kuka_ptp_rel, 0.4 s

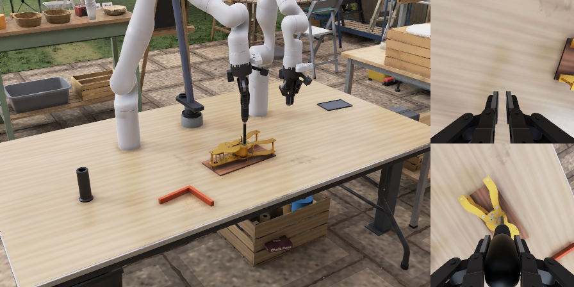R joints 55 23 22 90 -13 63 -149, 428 -7 255, 6 11 -99, 87 -50 0, 34. L joints 10 8 2 127 0 44 -19, 338 286 171, 0 0 -100, 20 -98 0, 11. Camera 1775 -952 876, -77 47 -44, 52 85 -1

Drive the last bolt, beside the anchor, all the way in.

R: PTP_REL {A1 0.42, A2 -1.26, A3 0.30, A4 -2.61, A5 0.78, A6 3.71, A7 -1.02}
R: GRIP(24.3)
